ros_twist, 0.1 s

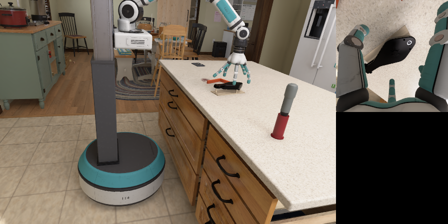R 635 -215 845, 1 0 -100, 18 -98 0, 156, tips 0 -86 147, 113 -37 129, 51 70 147, -51 70 147, -111 -36 131. Base. Camera -51 -1357 1184, 23 88 -41, 97 -23 6

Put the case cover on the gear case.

twist: {linear: {x: -0.060, y: 0.003, z: -0.013}, angular: {x: 0.04, y: -0.07, z: -0.12}}
gripper: {position: 0.138}
thumb: {thumb_x: 0.000, thumb_y: 0.033, thumb_z: 0.000}
index: {index_x: 0.000, index_y: 0.000, index_z: 0.000}
middle: {middle_x: -0.017, middle_y: -0.023, middle_z: 0.002}
ring: {ring_x: 0.017, ring_y: -0.034, ring_z: 0.002}
little: {little_x: 0.000, little_y: 0.000, little_z: 0.000}
cmd_vel: {linear: {x: 0.000, y: 0.000}, angular: {z: 0.00}}
